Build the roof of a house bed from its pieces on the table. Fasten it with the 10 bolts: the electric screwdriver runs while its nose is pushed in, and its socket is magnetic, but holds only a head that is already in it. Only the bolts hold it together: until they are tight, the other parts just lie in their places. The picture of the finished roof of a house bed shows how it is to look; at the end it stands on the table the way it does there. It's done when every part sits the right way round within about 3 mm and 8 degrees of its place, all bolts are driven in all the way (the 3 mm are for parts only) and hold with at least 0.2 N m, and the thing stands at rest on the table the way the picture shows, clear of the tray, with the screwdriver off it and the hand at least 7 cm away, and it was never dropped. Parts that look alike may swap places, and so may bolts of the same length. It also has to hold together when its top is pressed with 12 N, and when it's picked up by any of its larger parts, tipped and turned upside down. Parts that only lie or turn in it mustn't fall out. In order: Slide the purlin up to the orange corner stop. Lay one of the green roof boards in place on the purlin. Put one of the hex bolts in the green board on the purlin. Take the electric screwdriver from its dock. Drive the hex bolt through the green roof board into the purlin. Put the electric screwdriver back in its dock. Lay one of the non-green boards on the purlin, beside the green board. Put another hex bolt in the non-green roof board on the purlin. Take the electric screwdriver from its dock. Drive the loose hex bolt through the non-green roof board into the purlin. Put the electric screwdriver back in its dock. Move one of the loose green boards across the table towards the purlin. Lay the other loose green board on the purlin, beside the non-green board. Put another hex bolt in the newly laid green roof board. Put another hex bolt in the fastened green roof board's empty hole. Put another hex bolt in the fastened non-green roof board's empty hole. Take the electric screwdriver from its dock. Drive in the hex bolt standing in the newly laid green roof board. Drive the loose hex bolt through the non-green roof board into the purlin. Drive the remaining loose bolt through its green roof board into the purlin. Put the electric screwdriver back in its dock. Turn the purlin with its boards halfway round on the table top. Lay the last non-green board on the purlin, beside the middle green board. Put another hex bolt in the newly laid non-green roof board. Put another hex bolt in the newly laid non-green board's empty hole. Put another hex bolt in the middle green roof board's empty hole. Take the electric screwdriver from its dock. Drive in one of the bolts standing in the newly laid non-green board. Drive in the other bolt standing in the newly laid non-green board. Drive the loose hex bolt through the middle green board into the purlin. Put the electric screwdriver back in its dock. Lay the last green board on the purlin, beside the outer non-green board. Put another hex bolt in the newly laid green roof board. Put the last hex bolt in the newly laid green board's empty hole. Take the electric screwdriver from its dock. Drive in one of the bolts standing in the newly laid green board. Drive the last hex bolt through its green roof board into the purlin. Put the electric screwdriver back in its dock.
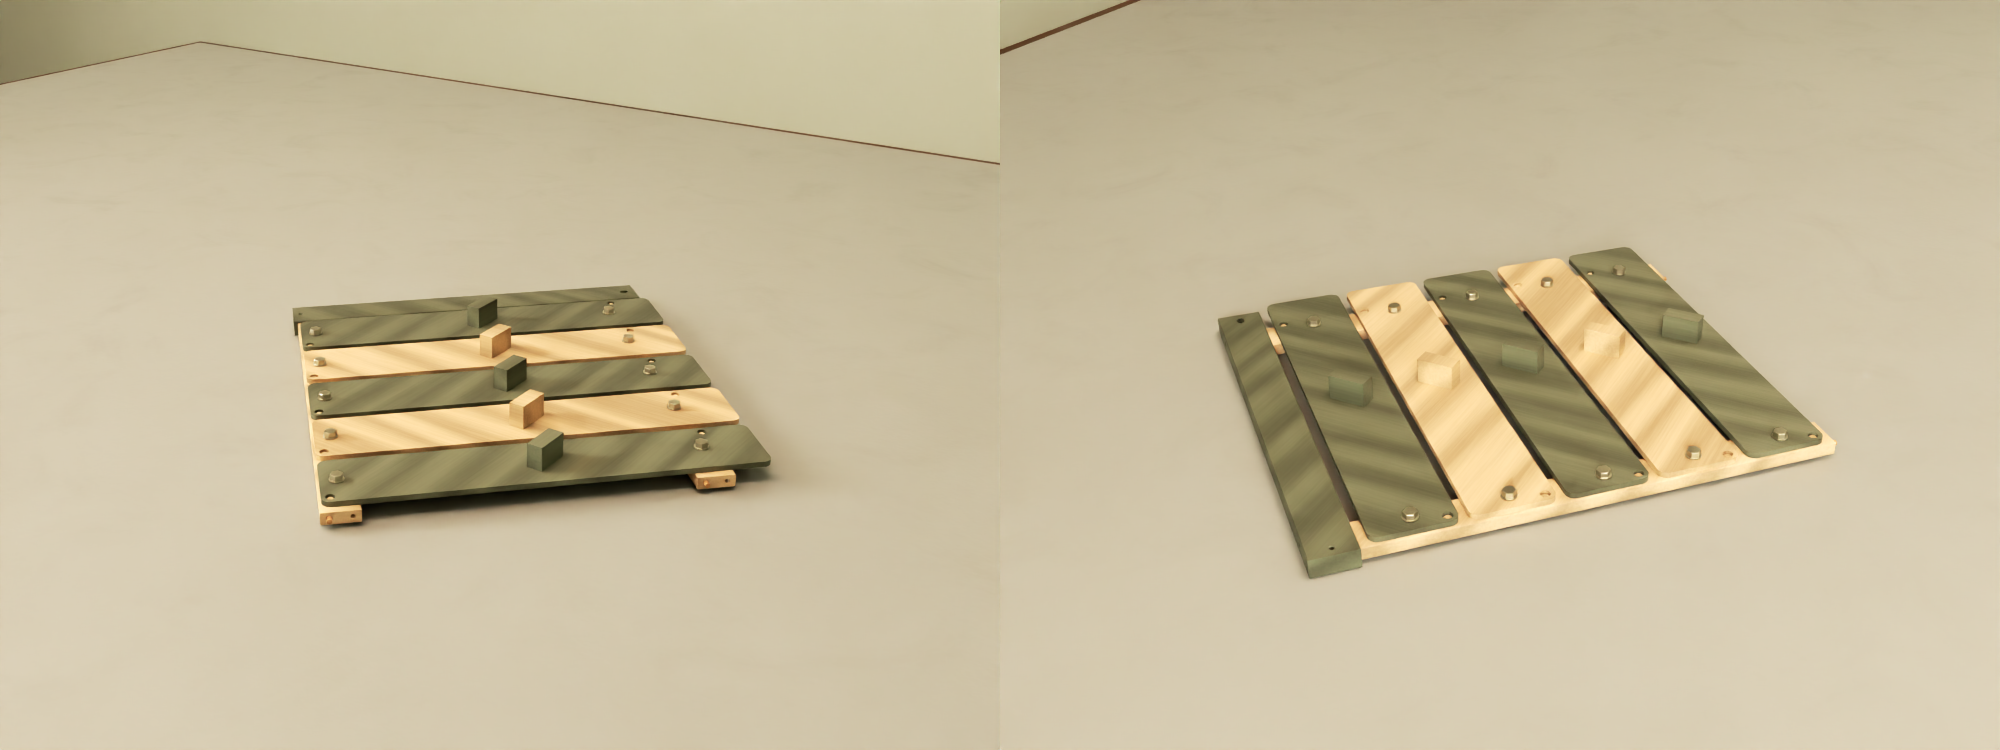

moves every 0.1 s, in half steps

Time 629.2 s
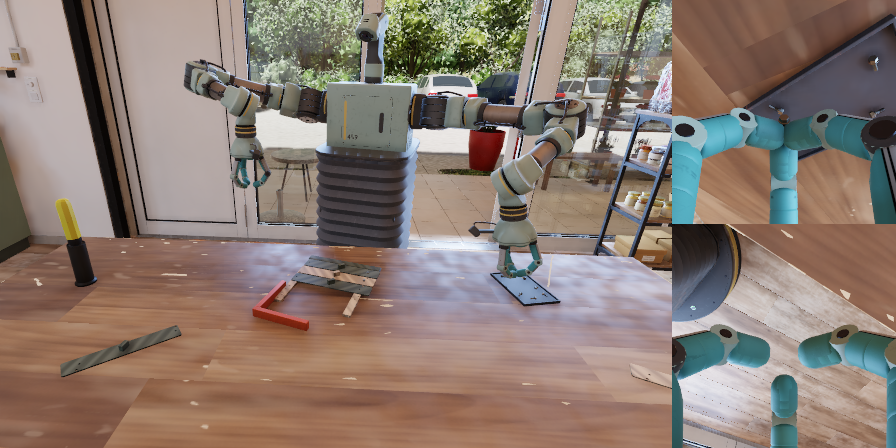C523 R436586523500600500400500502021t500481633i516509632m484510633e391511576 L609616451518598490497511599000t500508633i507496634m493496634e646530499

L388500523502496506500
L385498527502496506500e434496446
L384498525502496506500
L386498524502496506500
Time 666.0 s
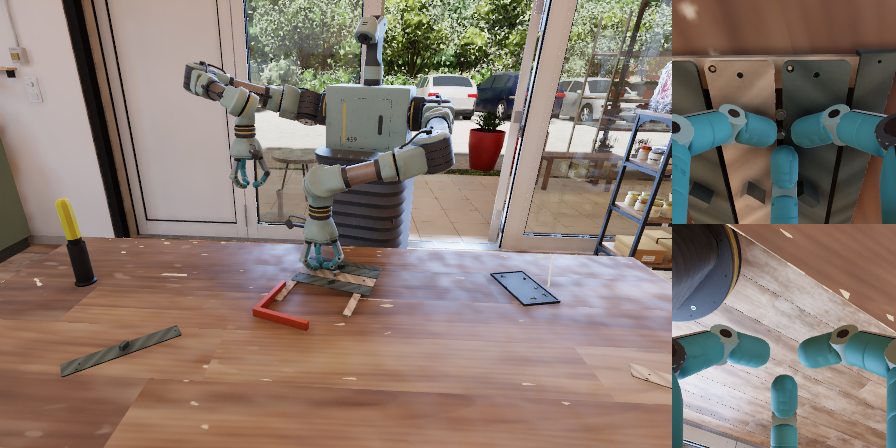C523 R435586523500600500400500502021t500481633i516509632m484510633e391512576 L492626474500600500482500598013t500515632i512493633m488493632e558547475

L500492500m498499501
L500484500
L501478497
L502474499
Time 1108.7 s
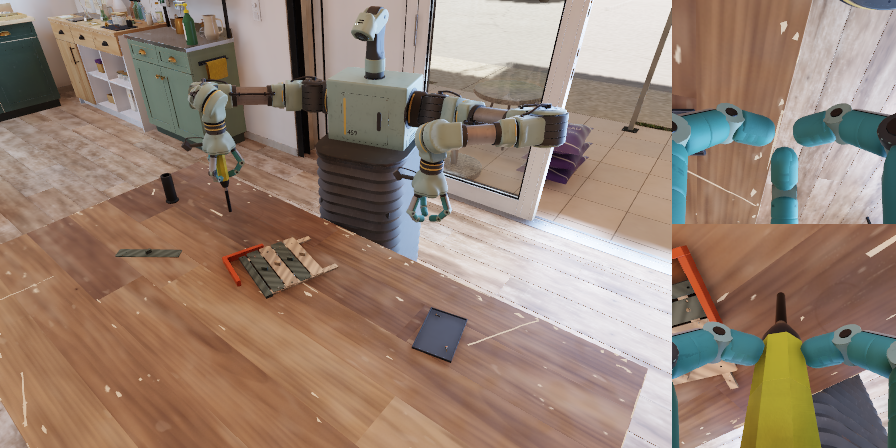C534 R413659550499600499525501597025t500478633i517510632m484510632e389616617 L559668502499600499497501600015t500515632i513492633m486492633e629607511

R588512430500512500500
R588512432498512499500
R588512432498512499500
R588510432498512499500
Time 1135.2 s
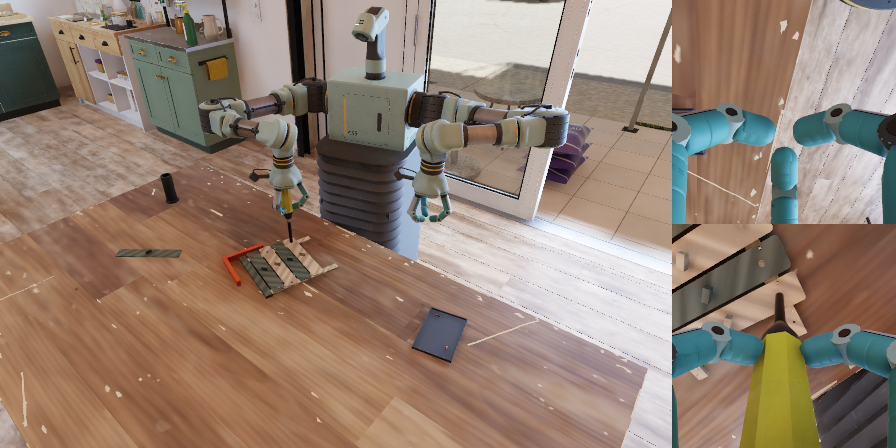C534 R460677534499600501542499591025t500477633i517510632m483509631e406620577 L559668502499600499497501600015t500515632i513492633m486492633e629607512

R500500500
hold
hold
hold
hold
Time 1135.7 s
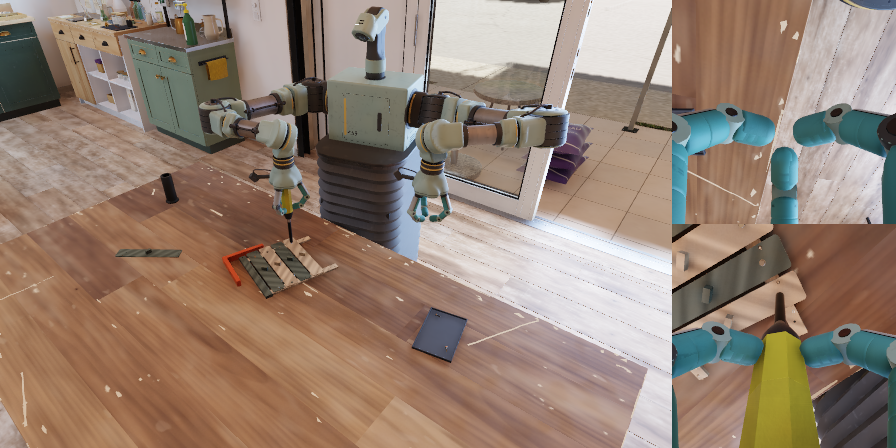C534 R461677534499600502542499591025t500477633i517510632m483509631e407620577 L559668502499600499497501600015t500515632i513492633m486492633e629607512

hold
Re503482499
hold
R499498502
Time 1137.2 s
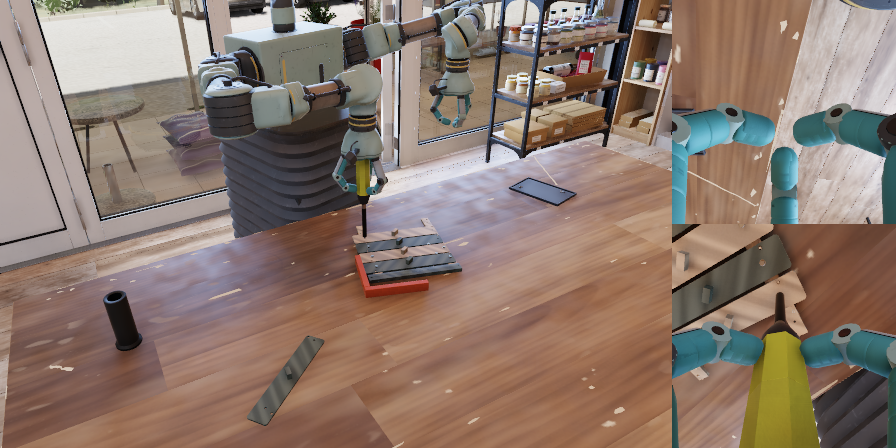C530 R511632517498600500434499575025t500477633i517510632m483509631e450572485 L579623595500600499407501537015t500515632i513492633m486492633e598562662

hold
hold
hold
hold
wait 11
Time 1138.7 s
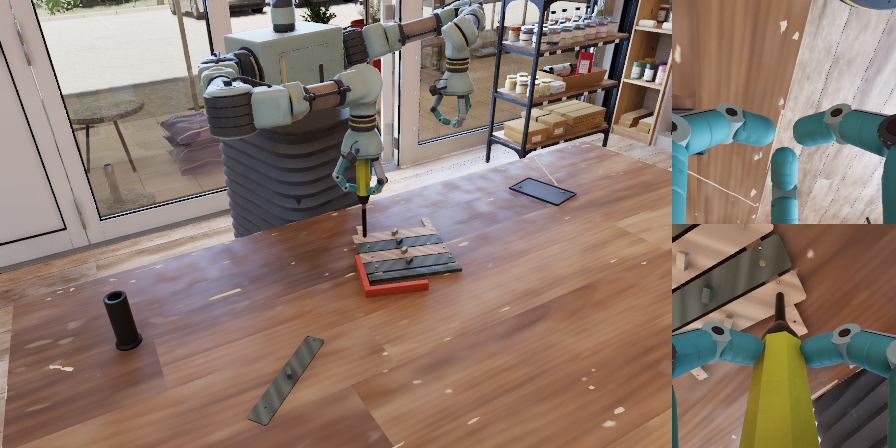C530 R511632517498600500434499575025t500477633i517510632m483509631e450572485 L579623595500600499407501537015t500515632i513492633m486492633e598562662

Rt500512492i493493494m509492492
R498502500i492492493m510491491
R498508500
R498512500t500513492
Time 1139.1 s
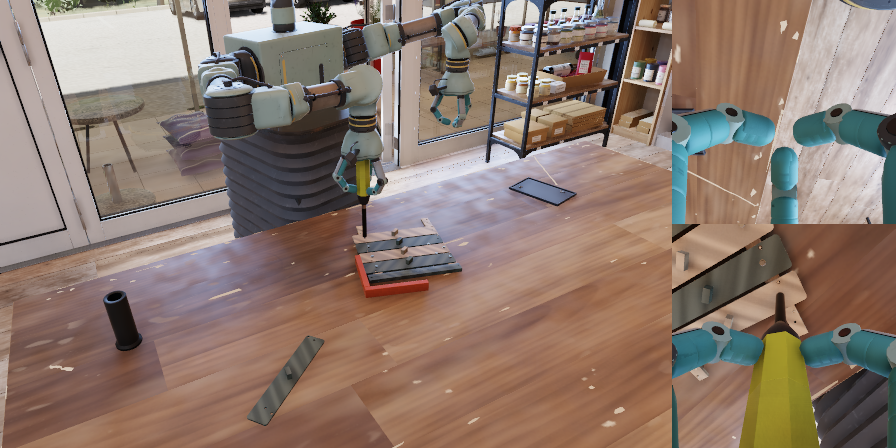C530 R511633517498600500434499575025t500477633i518510632m484509631e450572485 L579623595500600499407501537015t500515632i513492633m486492633e598562662

R498516500i491492493
R498518498m510491491
R498522498
R496526498t500513491m511490490
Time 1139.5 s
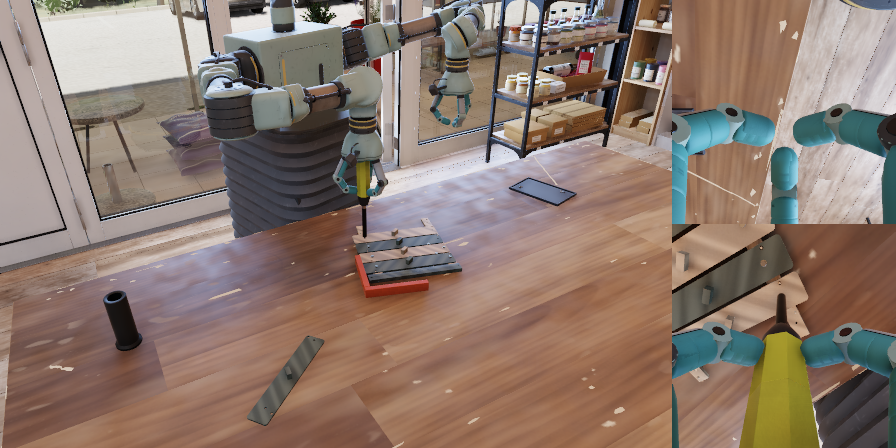C530 R511633517498600500434499575025t500478632i518510632m484510631e450573485 L579623595500600499407501537015t500515632i513492633m486492633e598562662

R496530498t500512492i485492488m513492490
R496532498t500513492m514492490
Ri484491488m514491489
Rt500513491i483491487
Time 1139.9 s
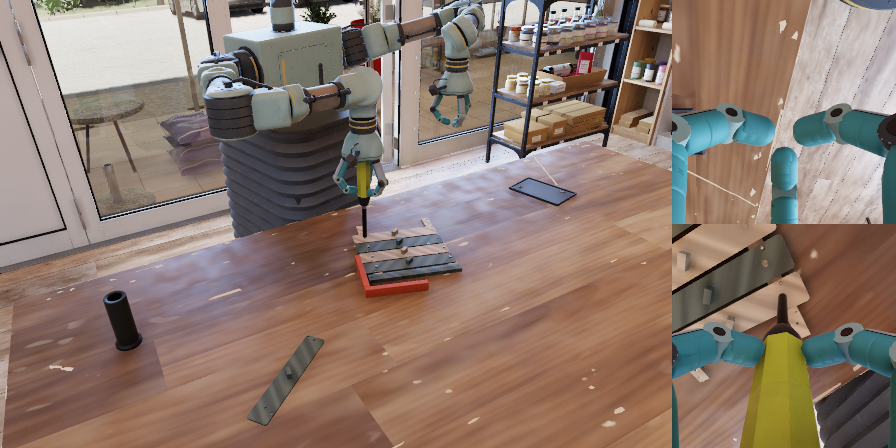C530 R511634517499600499434500575025t500478632i518510631m484510630e450573485 L579623595500600499407501537015t500515632i513492633m486492633e598562662

Rm515490488
hold
Ri483490487
hold
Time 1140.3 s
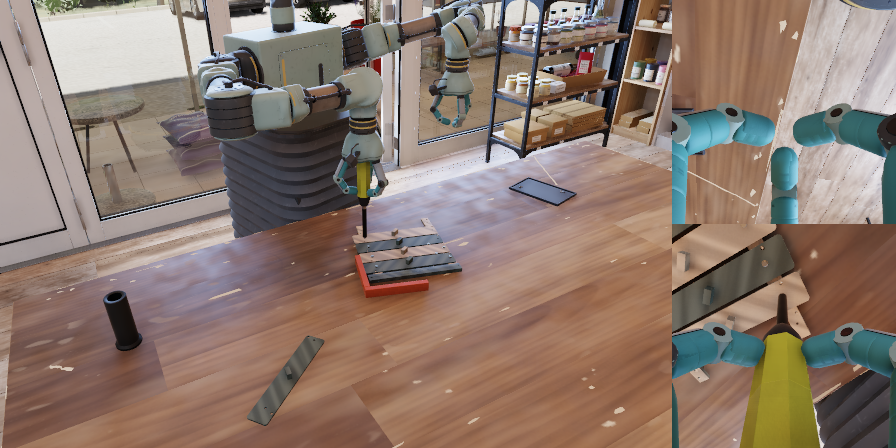C530 R511634517499600499434500575025t500478632i518510631m484510630e450573485 L579623595500600499407501537015t500515632i513492633m486492633e598562662

hold
hold
hold
hold
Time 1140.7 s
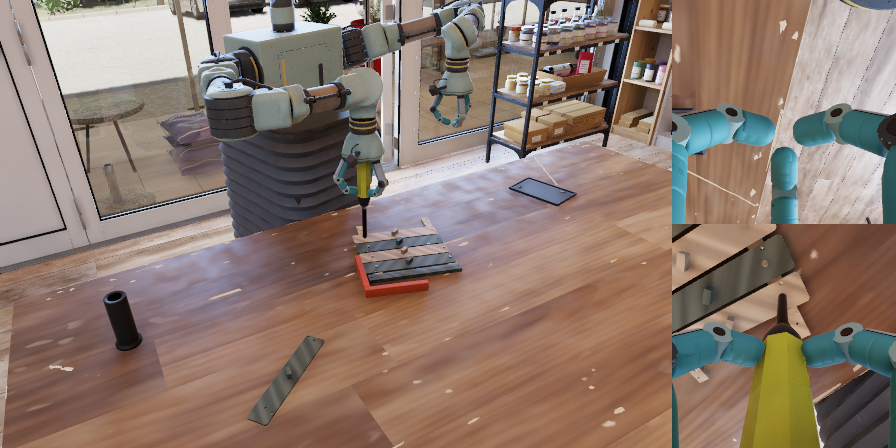C530 R511634517499600499434500575025t500478632i518510631m484510630e450574485 L579623595500600499407501537015t500515632i513492633m486492633e598562662

hold
hold
hold
hold
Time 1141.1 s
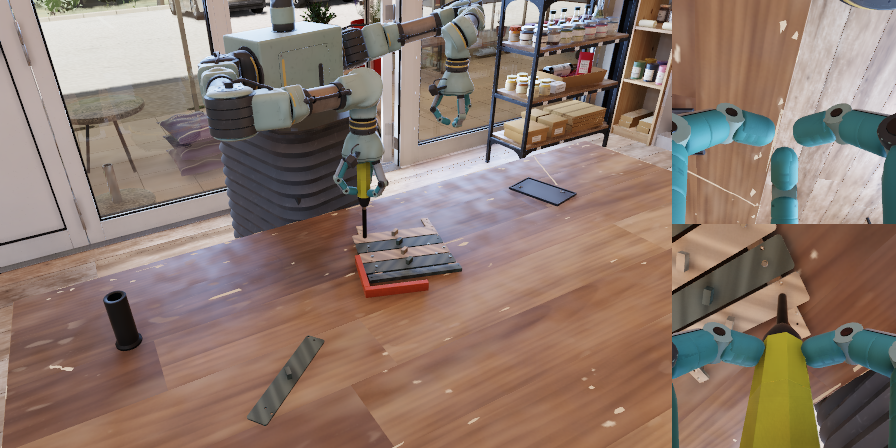C530 R511634517499600499434500575025t500478632i518510631m484510630e450574485 L579623595500600499407501537015t500515632i513492633m486492633e598562662

R494530501
hold
hold
hold
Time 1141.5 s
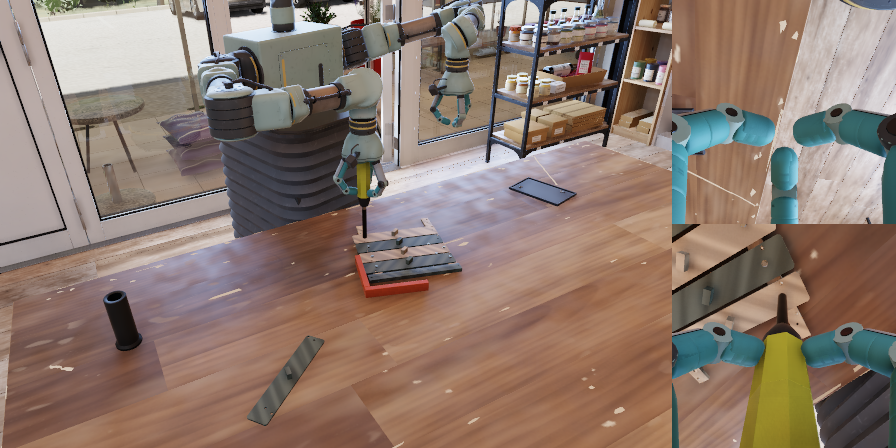C530 R511634517499600499434500575025t500478632i518510631m484510630e450574485 L579623595500600499407501537015t500515632i513492633m486492633e598562662

hold
hold
hold
hold
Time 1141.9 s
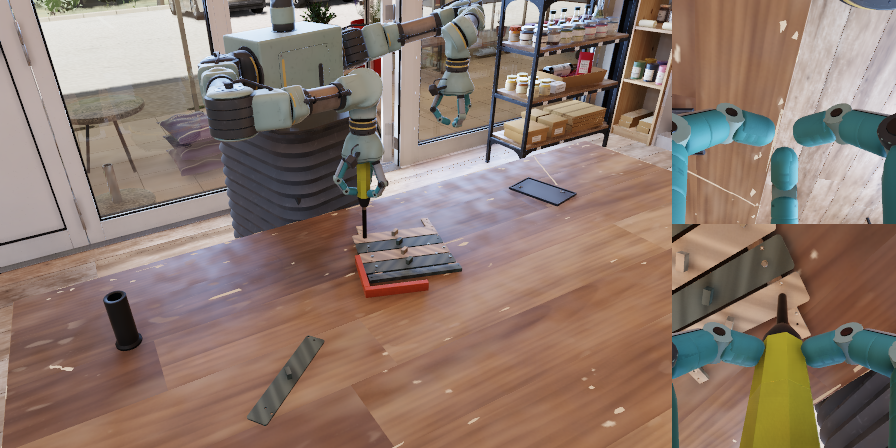C530 R511634517499600499434500575025t500478632i518510631m484510630e450574485 L579623595500600499407501537015t500515632i513492633m486492633e598562662

R494530499
hold
R496530498
hold
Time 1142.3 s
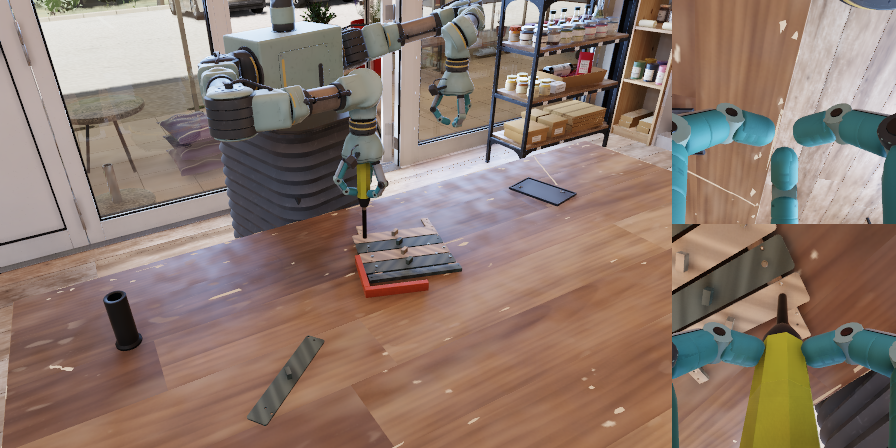C530 R511634517499600499434500575025t500478632i518510631m484510630e450574485 L579623595500600499407501537015t500515632i513492633m486492633e598562662

hold
hold
hold
hold
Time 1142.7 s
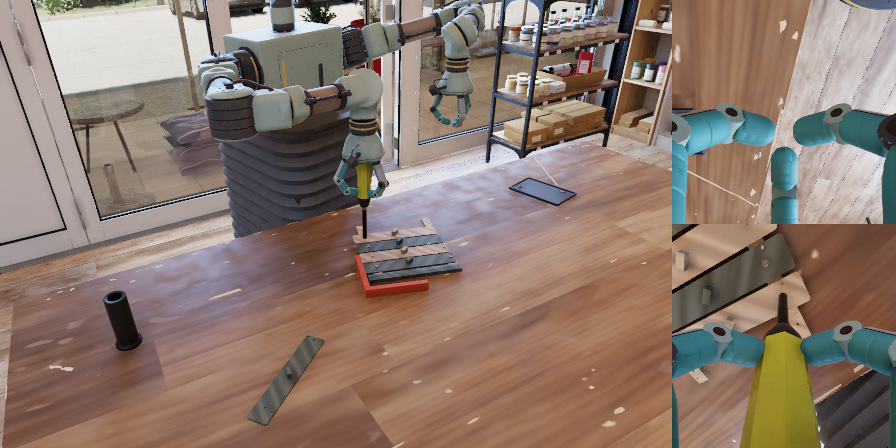C530 R512635517499600499433500575025t500478632i519509631m485511630e450574485 L579623595500600499407501537015t500515632i513492633m486492633e598562662

R494530499
hold
hold
hold
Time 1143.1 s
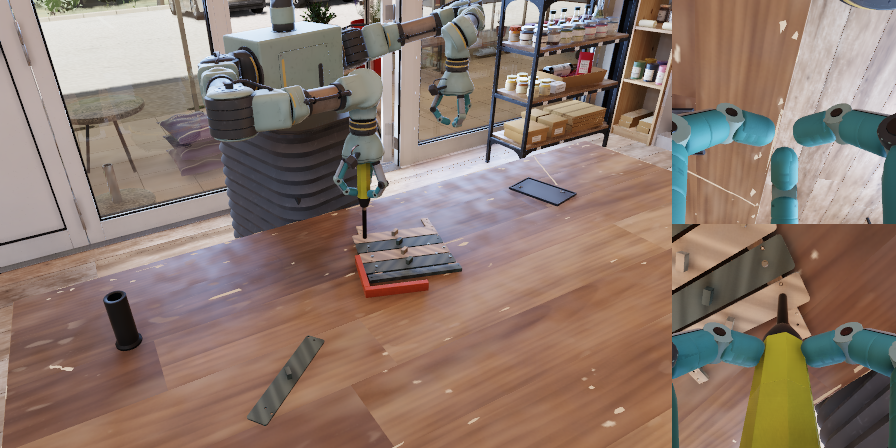C530 R511635517499600499434500575025t500478632i518510631m485511630e450574485 L579623595500600499407501537015t500515632i513492633m486492633e598562662

hold
hold
hold
hold
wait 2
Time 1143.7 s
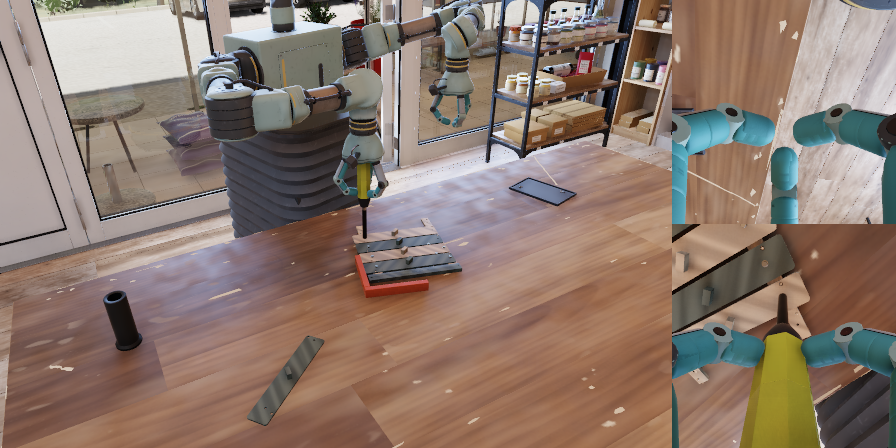C530 R511635517499600499434500575025t500478632i518510631m485511630e450574485 L579623595500600499407501537015t500515632i513492633m486492633e598562662

hold
hold
hold
hold
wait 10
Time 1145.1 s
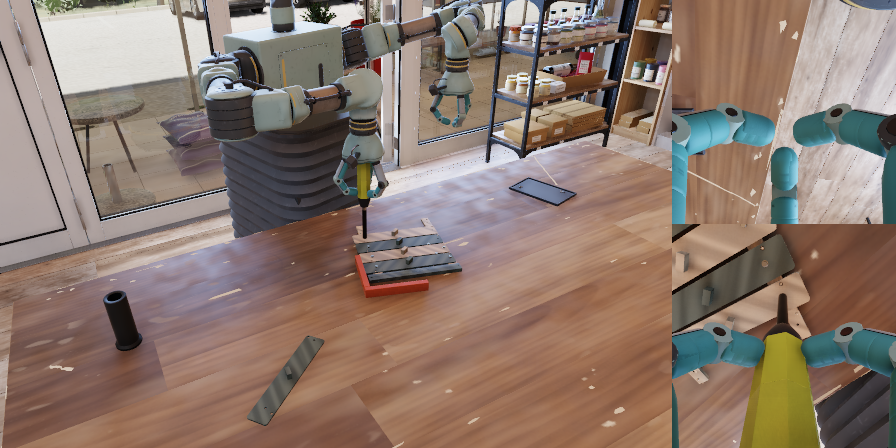C530 R511635517499600499434500575025t500478632i518510631m485511630e450574485 L579623595500600499407501537015t500515632i513492633m486492633e598562662

Rt500512492i483491488m514490489
R494518499t500511493i485492489m512491491
R494506499i486493490m511492491
R494496499t500510494m511492492
R494488501i487493491m510493492
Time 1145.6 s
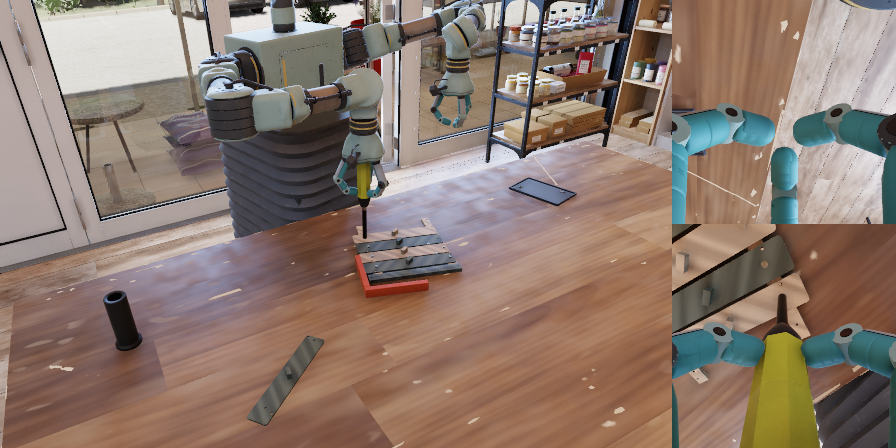C530 R511634517498600500434499575025t500478632i518510632m484510631e450573485 L579623595500600499407500537015t500515632i513492633m486492633e598562662

R494490501i488493491
Rt500509494m510493492
hold
hold
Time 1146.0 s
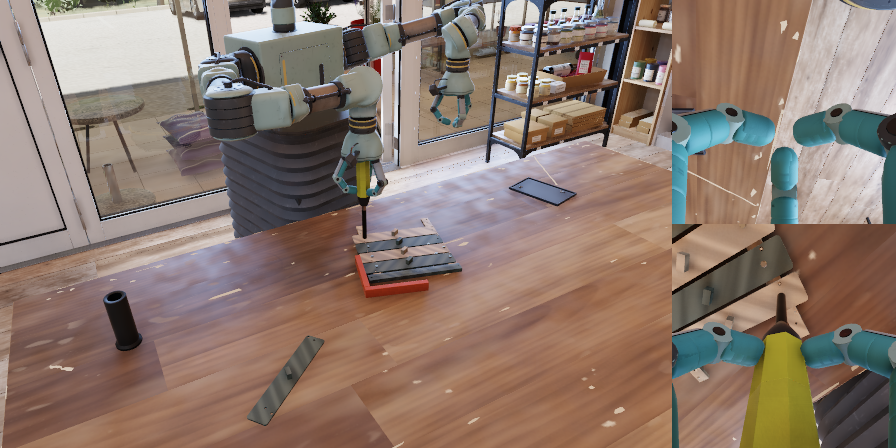C530 R511633517498600500434499575025t500478632i518510632m484510631e450573485 L579623595500600499407501537015t500515632i513492633m486492633e598562662

Ri489493492
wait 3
Rm510494493
hold
Ri490493492
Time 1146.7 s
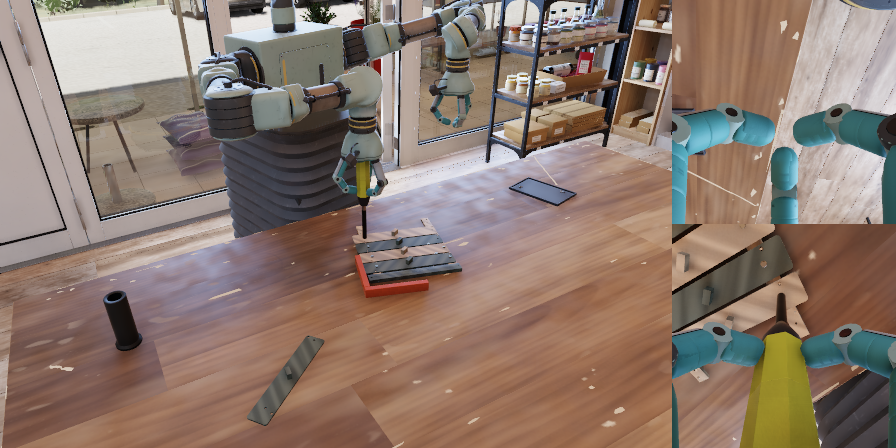C530 R511633517498600500434499575025t500478632i517510632m484510631e450573485 L579623595500600499407501537015t500515632i513492633m486492633e598562662

hold
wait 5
Rm510494492
R498498500500500504500
R506500497503500508500
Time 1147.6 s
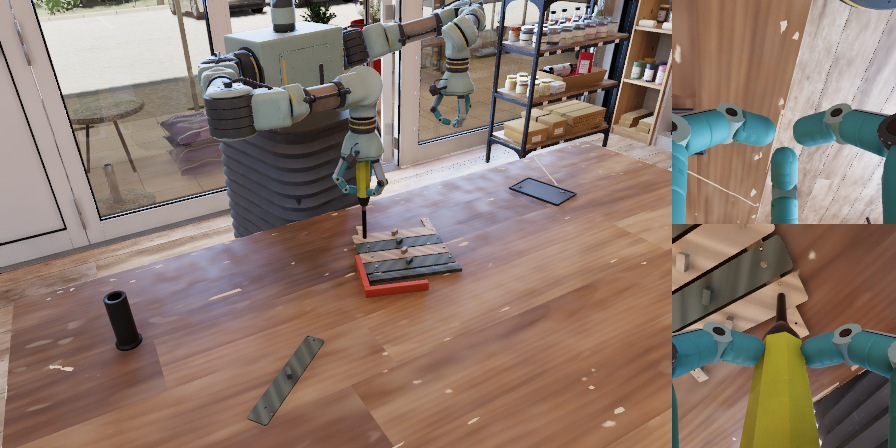C530 R511633517498600500434499575025t500478632i518510632m484510631e450573485 L579623595500600499407501537015t500515632i513492633m486492633e598562662

R516502495505500516500
R527504489511500527500
R535506487511500535500
R541508484514500539500
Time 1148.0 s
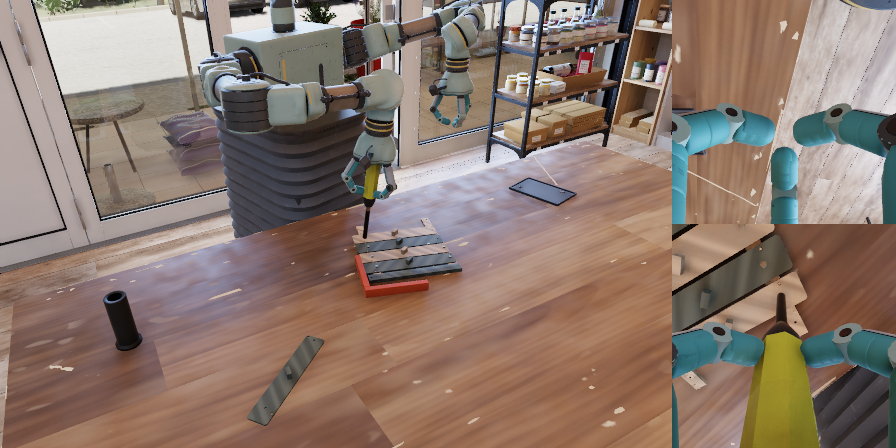C530 R515634515484598506435485574025t500478632i518510632m484510631e460571488 L579623595500600499407501537015t500515632i513492633m486492633e598562662

R539510484514500539500
R537512485514500537500
R531512487511498531500i490493492
R519506492508498521500
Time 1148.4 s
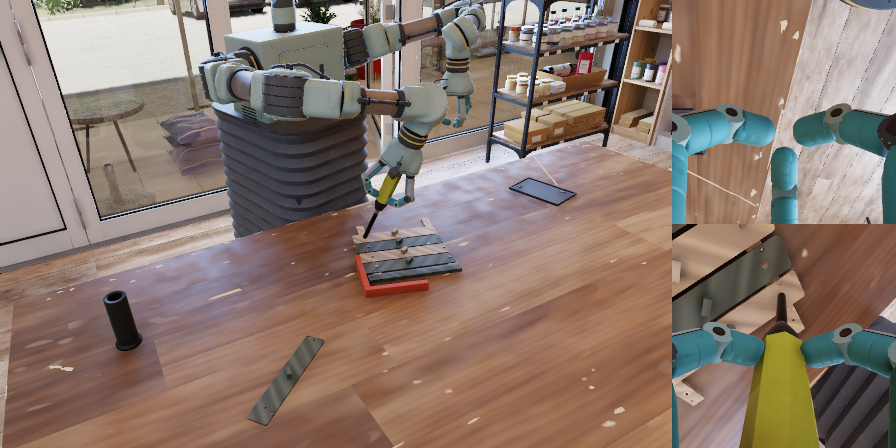C530 R523635512461591514441463572025t500478632i518510632m484510631e477569496 L579623595500600499407500537015t500515632i513492633m486492633e598562662

R510498497503500512500
R500488498500500504500
R496482502
R490480505497500494500
